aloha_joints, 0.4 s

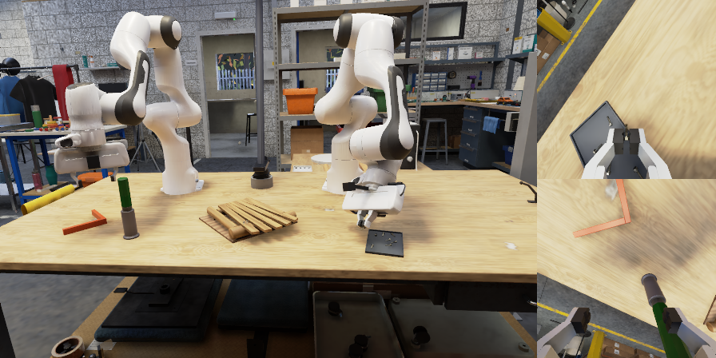R joints 46 2 -56 143 3 36 -46, 521 -441 179, 1 0 -100, -56 83 0, 80. L joints -19 24 16 136 124 23 -6, 553 360 56, 56 -38 -74, -77 -56 -30, 6. Camera 1460 197 436, -96 -11 -26, -10 99 -4
[-0.325, 0.411, 0.283, 2.382, 2.164, 0.401, -0.106, 0.08, 0.807, 0.031, -0.976, 2.497, 0.047, 0.627, -0.804, 0.99]

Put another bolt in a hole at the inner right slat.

[-0.204, 0.380, 0.277, 2.389, 2.047, 0.331, -0.391, 0.00, 0.806, 0.031, -0.976, 2.497, 0.054, 0.628, -0.811, 0.99]
